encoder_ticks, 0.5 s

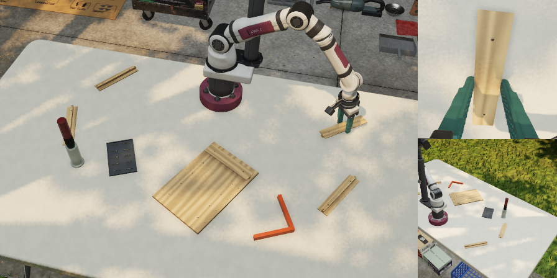R joints -78 51 88 3 41 -71, 65 483 26, -11 14 -98, -79 -62 0, 38. Camera 1215 227 1241, -62 -14 -77, -23 97 1
1156,2626,3049,2082,2517,1237,38

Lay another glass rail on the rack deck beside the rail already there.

1261,2504,3252,2138,2419,1255,0
